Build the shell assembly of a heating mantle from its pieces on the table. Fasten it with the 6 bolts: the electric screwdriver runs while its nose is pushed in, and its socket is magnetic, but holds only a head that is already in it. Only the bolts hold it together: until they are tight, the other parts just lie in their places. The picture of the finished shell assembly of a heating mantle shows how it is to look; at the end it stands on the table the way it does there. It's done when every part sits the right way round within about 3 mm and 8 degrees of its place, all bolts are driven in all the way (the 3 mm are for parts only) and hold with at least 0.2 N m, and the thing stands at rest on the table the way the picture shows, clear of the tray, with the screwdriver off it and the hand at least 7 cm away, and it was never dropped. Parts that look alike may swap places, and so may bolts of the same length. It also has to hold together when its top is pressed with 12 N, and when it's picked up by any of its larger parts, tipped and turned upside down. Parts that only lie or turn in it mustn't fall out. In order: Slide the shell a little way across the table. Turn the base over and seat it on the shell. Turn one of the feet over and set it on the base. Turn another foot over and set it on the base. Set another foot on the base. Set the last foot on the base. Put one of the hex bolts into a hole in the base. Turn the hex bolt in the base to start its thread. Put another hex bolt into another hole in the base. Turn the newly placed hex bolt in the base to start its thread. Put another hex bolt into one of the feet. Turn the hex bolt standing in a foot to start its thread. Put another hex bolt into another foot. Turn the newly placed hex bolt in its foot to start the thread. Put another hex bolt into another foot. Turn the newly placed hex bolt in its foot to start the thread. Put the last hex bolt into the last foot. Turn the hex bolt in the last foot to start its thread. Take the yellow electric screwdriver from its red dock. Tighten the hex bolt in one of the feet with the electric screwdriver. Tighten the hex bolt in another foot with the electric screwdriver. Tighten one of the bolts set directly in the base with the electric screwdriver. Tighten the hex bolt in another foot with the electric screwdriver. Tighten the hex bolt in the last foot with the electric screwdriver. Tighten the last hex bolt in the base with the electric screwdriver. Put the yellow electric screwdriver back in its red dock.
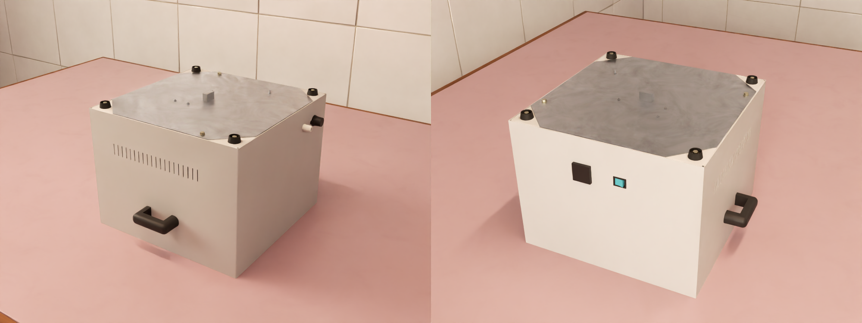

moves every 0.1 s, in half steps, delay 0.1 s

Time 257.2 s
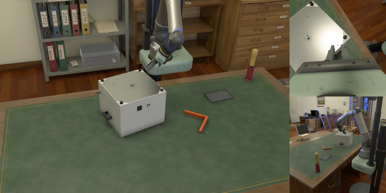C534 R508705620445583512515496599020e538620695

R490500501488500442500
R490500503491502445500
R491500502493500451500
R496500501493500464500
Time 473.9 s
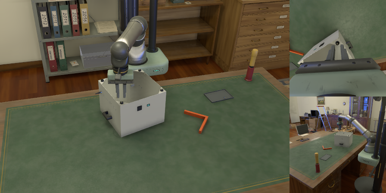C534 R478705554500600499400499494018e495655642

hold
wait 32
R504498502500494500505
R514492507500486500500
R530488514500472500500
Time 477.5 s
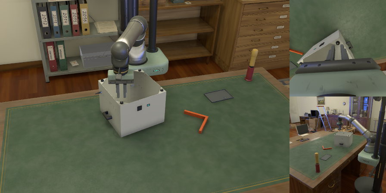C534 R479705554500600499400500491023e495655642

R547486526500458500497
R557484534500448500500
R562484537500442500500
R563488536500438500500
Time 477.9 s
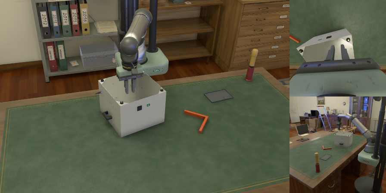C534 R489701560500600499409500458020e501647648

R566492536501438502500
R566494536501438502500
R566496536500438500500
R565496537500438500500
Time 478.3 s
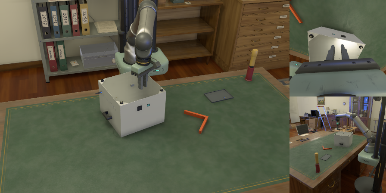C534 R506700568500600499444499417020e508637659

R565500534500438500500
R565504534502438499500
R563506536502440499500
R563510536500440500500
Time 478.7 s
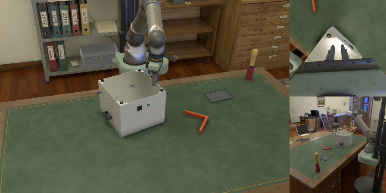C534 R519700575501600499483499401020e510634665

R566514536500438500500
R568516537500438500500
R565516537500438500500
R563516538500438500500
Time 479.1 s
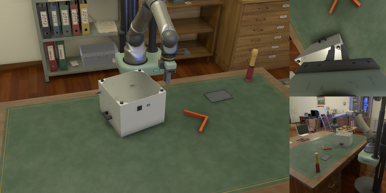C534 R534703583501600499530499405020e513630670

R562516537500440500500
R562518537500440500500
R561522535502438499500
R559526534502438499500
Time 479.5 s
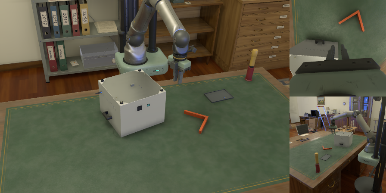C534 R550708593502600500575499434020e515628674

R562528534500438500500
R563530536500438500500
R562532537500438500500
R559534537500440500500
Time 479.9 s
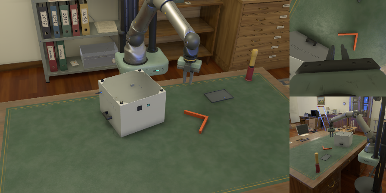C534 R562714599502600501596499471020e517629675

R562534537500440500500
R562534537500438500500
R559536537500438500500
R558538535500438500500
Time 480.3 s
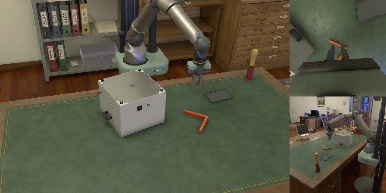C534 R576721608501600501598499518020e521631674

R559540534500438500500
R561540535500440500500
R560542538500440500500
R559542539500438500500
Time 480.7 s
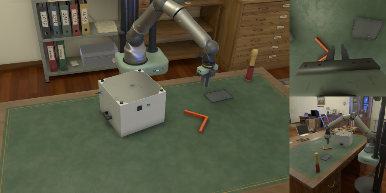C534 R590732617500600502575499566020e528636671

R559542537502438499500
R559542534502438499500
R561540535500438500500
R562540537499438498500
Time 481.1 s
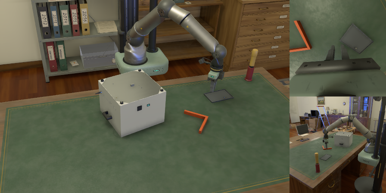C534 R602740624499600503541498591020e533641669

R561540535499440498500
R557540534500442500500
R554536533500444500500
R543530527500452500500
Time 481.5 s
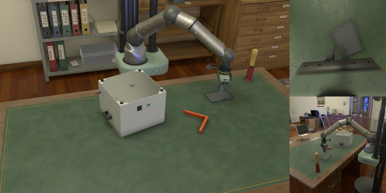C534 R616749633498600502491498600020e543651666

R532522520500466500500
R520514512499482498500
R507506505499492498500
hold
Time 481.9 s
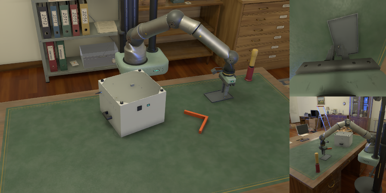C534 R621753636499600501473499596020e546654666

hold
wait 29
R500500500500500500505
R500500500500506500500
R500502500500512500500
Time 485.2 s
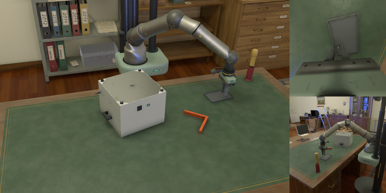C534 R621753636499600501474499596020e546654666

R503502500500520500497
R503502500500526500500
R501502502500530500500
R501504502500534500500
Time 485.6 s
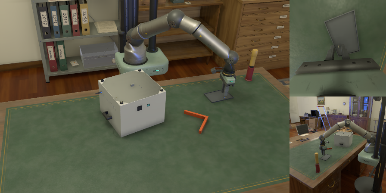C534 R621753636499600501488499599022e547654667

R503504500500536500500
R503504500500536500500
R503504500500534500500
R503502500500534500500
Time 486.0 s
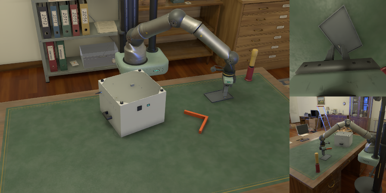C534 R622754636499600502515499599022e548654668

R501504502500536500500
R501504502500536500500
R503504500500536500500
R503502500500534500500
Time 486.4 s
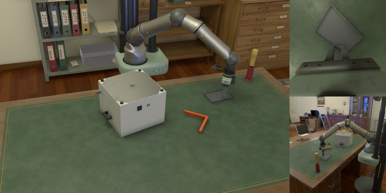C534 R622755636499600502541499591022e550654670

R501504502500534500500
R503504500500536500500
R504504502500536500500
R501504502500536500500
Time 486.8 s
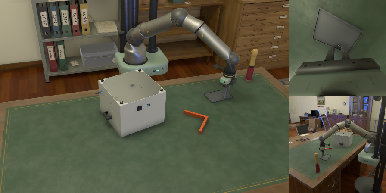C534 R623756636500600502567499574022e552654673

R501504502500536500500
R501502502500534500500
R501504502500534500500
R503504500500536500500
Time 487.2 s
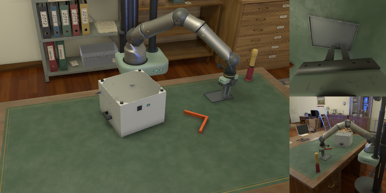C534 R624756637500600502583499556022e554654674

R504504502500534500500
R501504502500530500500
R500508500500522500500
R501514502500514500500
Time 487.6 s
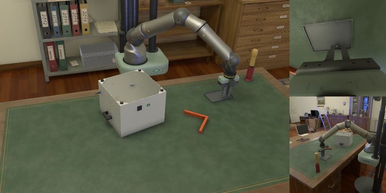C534 R624757637501600502595499531022e556655676

R500516500500508500500
R500514500
R500508500
R500504500
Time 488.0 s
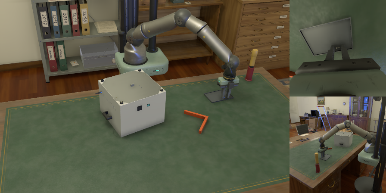C534 R624761637501600502597499526022e557657676

hold
hold
Re505498509
hold
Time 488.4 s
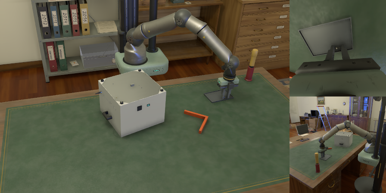C534 R624761637501600502597499526022e557657676

R500500500500500500497
hold
R500500500500500500497
hold
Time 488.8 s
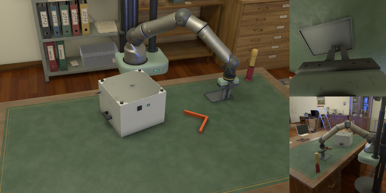C534 R624761637501600502597499526016e557656677

R500500500500500500497
hold
R500500500500500500497
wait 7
R500500503
R499498506
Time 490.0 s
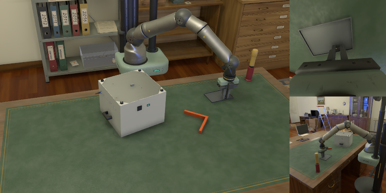C534 R624761637501600502597499526014e557656677

R499498508
R498500510
hold
hold
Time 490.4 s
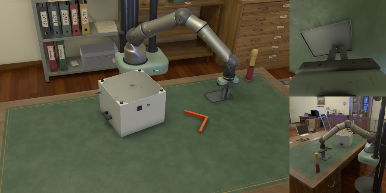C534 R624761638501600502597499526014e557655678

hold
hold
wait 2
R500500500500500500507
hold
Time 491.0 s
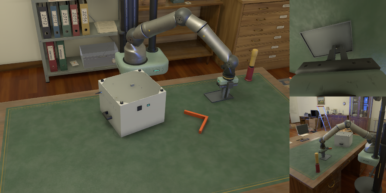C534 R624761638501600502597499526016e557655678

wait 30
R500498500
R498486501500498500500
R498476501500494500500
R497474497500478500500
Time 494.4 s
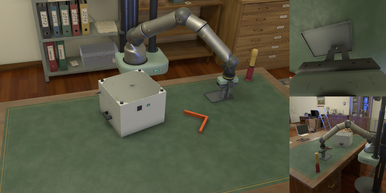C534 R624759639501600502596499527021e557655678

R496480495500462500500
R495486497500452500500
R496492498500444500500
R496496498500440500500
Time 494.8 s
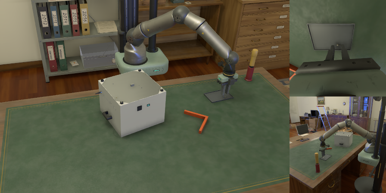C534 R623755638501600502586499550021e554652677

R495498497500440500500
R496498498500440500500
R497498500500440500500
R497498500500440500500
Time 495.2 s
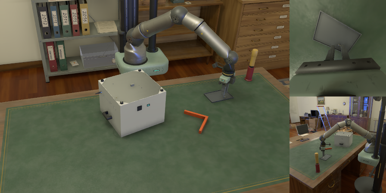C534 R622754638500600502554498584021e551652673

R499498498500440500500
R499496498500440500500
R499496498500440500500
R497496500500444500500
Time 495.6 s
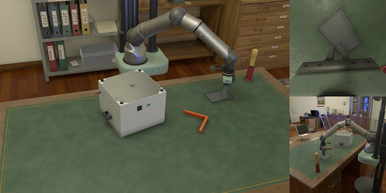C534 R621753638499600502511498599021e548652670

R499498498500452500500
R500498500500464500500
R500500500500478500500
R500500500500490500500
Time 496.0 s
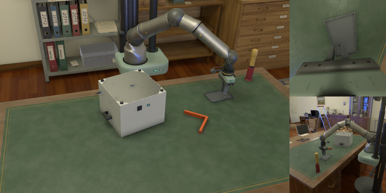C534 R620753638499600502474498597021e546653667

hold
hold
hold
hold
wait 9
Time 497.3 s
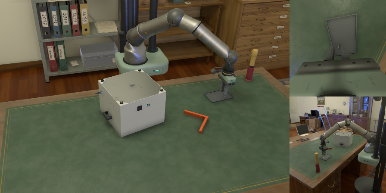C534 R620753638499600502470498595021e546653667

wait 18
R500500500500500500491
R498506501500498500500
R498518501
R500526500500496500500
R500526500
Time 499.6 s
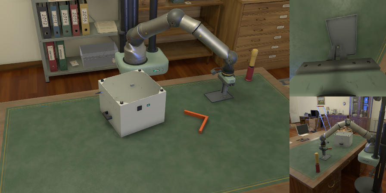C534 R620755638499600501469498595012e547654666

R498522501500498500500
R498518501
R500512500
R500508500
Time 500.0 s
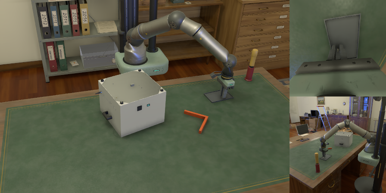C534 R620760638499600502467498594012e548656666

R500506500
hold
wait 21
R501500502
R501498502
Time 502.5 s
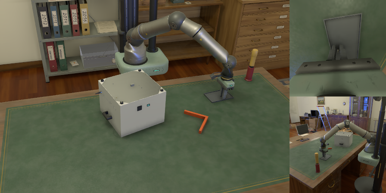C534 R620761638499600501467498594012e548656666

hold
R502500499
R502502499
hold
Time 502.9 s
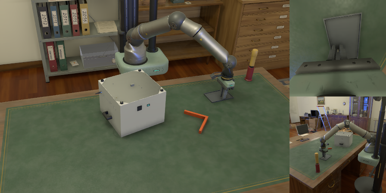C534 R620761638499600501467498594012e548656666

hold
hold
hold
hold
hold
hold
hold
hold
hold
hold
R500500500500500500488
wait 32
R498494501
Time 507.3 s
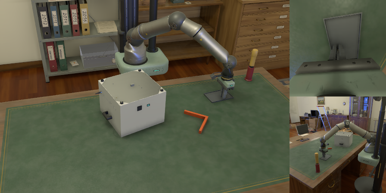C534 R620761638499600501467498594006e548656666

R498482501
R489468499498506501500
R471456496500520503500
R452446496501534504500
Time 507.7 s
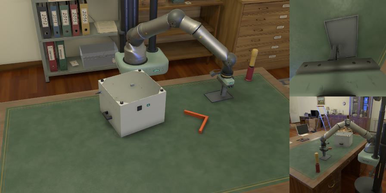C534 R619756638498600501471499596006e547654667

R435440494501544507500
R425438495502550509500
R420438494503552510500
R418442492503552510500
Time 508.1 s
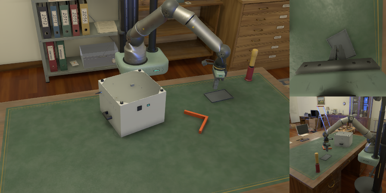C534 R602741637493600504511497599006e536639673

R416444492506554511500
R413446492506554511500
R411448490506554511500
R413450489509554511500
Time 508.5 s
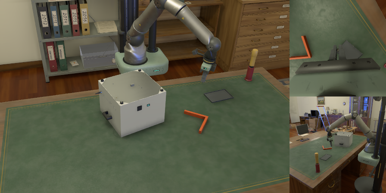C534 R585730635489599510545496589006e528632677

R412450488510554509500
R410452489510554509500
R409454490512554508500
R411458490515554508500
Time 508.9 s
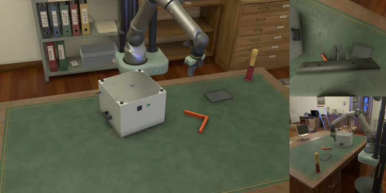C534 R566719633490597522578494562006e518625681

R411460490515554508500
R410462489515552506500
R409464487515552503500
R408468486517552502500
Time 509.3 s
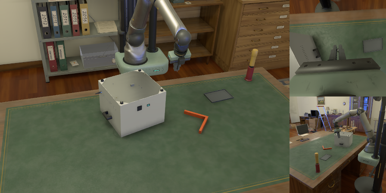C534 R546710630498593536597493525006e509622683

R409470487518550500500
R408472486520550499500
R409476485519550497500
R411480483517550496500
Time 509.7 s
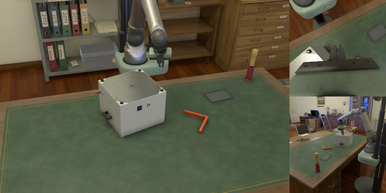C534 R525704627515587547598492484006e501620683

R409482485518548493500
R408484483518548490500
R409486482519548489500
R409488482518548487500
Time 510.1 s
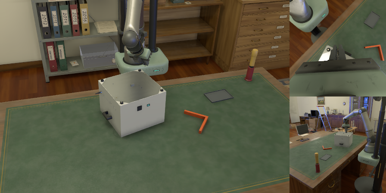C534 R505700623538579548585491448006e492621680

R411492480517548486500
R408494480514546483500
R407496479515546480500
R405500480513546479500
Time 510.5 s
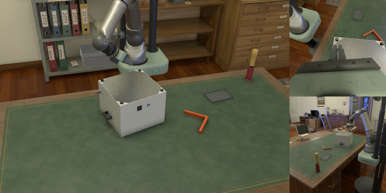C534 R481698618566565537555491417006e480626673

R408504480511546478500
R410506479508546475500
R410510476507544474500e425536482
R409514472505544472500e407538494
